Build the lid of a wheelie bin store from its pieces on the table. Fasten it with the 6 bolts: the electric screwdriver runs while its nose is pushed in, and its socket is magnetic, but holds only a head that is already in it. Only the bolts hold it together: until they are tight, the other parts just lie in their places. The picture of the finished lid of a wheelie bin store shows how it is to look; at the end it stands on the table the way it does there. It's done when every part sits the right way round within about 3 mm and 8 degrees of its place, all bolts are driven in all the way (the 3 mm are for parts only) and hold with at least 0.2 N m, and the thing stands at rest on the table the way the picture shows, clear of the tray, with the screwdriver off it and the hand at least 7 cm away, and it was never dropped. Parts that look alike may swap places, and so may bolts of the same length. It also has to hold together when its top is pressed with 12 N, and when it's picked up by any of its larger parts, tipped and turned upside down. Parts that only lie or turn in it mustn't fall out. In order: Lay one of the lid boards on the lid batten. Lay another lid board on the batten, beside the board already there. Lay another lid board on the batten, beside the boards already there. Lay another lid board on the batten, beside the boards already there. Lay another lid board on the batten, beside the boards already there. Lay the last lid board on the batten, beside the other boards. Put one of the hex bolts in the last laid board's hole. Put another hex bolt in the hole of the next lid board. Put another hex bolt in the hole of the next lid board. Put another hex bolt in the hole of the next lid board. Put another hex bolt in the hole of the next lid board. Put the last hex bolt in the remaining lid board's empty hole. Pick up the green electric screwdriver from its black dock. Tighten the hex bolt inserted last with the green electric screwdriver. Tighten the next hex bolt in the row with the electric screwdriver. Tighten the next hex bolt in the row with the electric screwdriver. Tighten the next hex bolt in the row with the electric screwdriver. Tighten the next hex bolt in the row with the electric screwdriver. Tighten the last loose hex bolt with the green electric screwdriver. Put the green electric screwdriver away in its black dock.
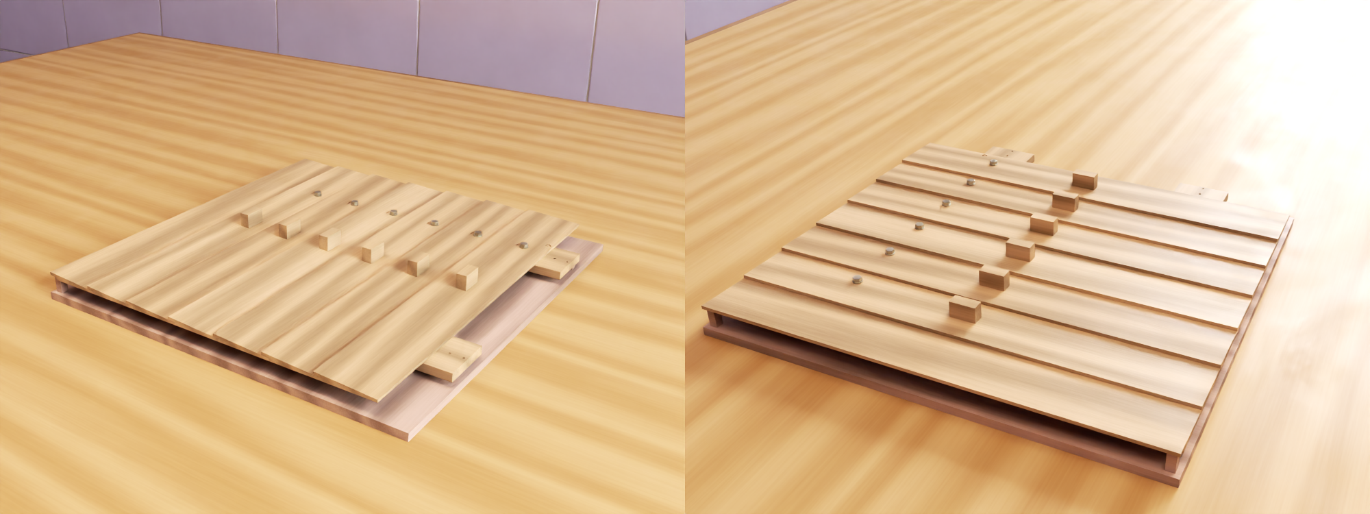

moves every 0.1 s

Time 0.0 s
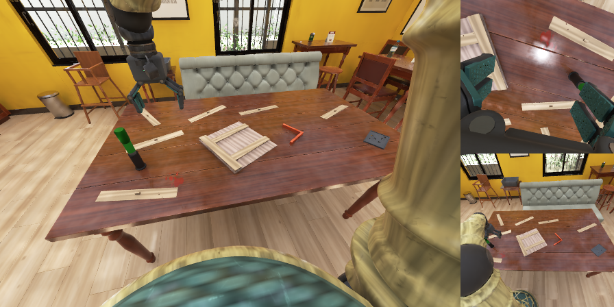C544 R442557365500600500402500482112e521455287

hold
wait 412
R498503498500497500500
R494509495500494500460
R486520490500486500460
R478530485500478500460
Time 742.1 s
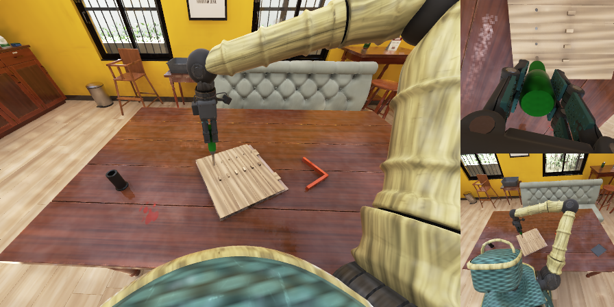C544 R478586368501600500514500401036e590498340

hold
hold
hold
hold
hold
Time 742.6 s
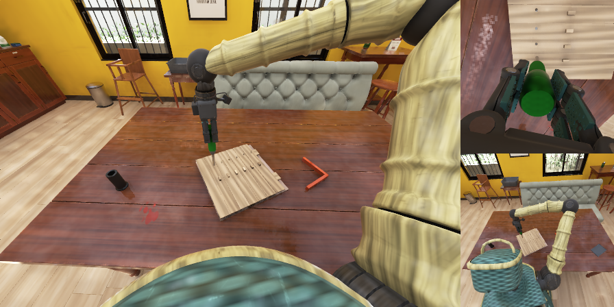C544 R478586368501600500514500401036e590498340

hold
hold
hold
hold
R499497500
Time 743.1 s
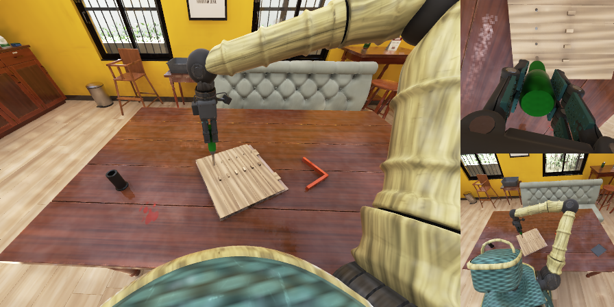C544 R478586368501600500514500401036e590498340

R499494500
R500492501
R500492500500501500500
R499494500500503500500e501500500
R499496500500506500500
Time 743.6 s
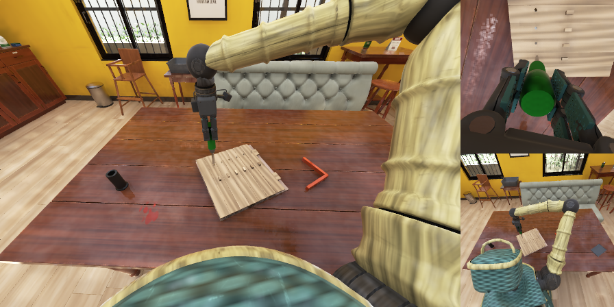C544 R478583368500600499513499401036e591497339

R499497501500511500500
R499496500500516500500
R498496500500518500500
R499496500500519500500e496491494
R499496500500519500500
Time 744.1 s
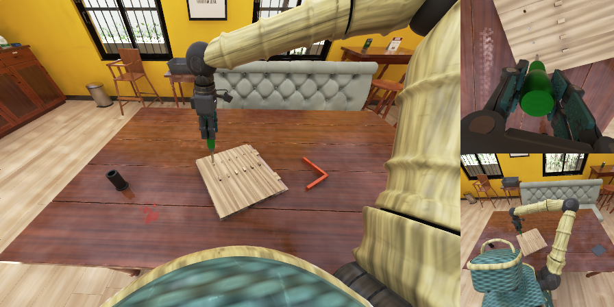C544 R477582368500600499487499401036e589493337

R499496499500518500500
R499496499501513500500
R499497500501508500500
R499498500500504500500
Re500503502
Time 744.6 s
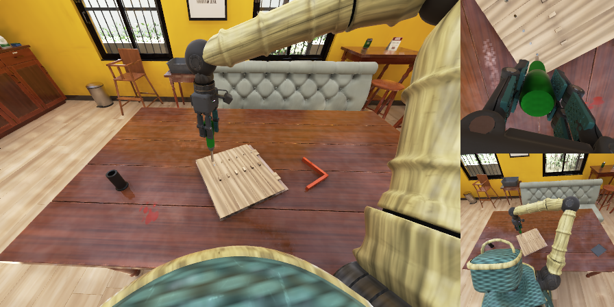C544 R477581368500600500462500407036e587489334

hold
hold
hold
hold
hold
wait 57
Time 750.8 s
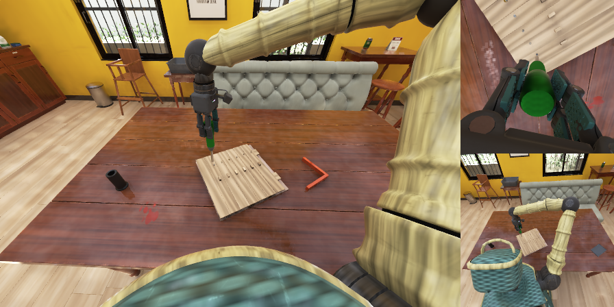C544 R477581368500600500462499407036e588490334

R501500499
R503502499
R504505500
R503506500
R501505500
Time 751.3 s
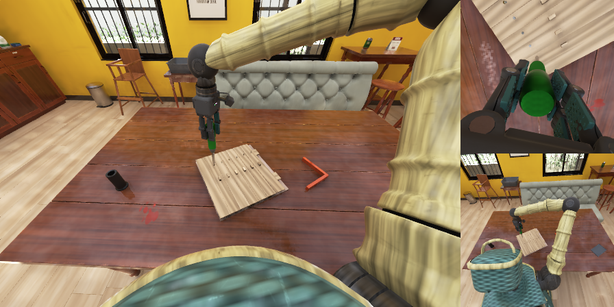C544 R478584368500600499462499407036e588491335

R500503500
R499503500
R499502500
R500502500
R500501500
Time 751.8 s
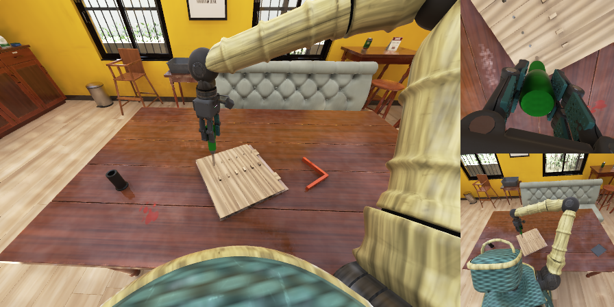C544 R478586368500600500462499407036e588491335

R499501499
hold
R498500499
hold
R499499499
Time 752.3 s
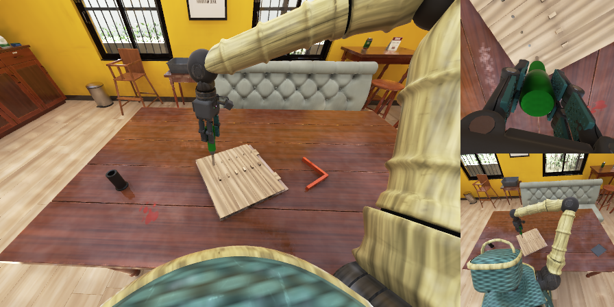C544 R478586368500600499462499407036e587491336

hold
hold
R500500500
hold
hold
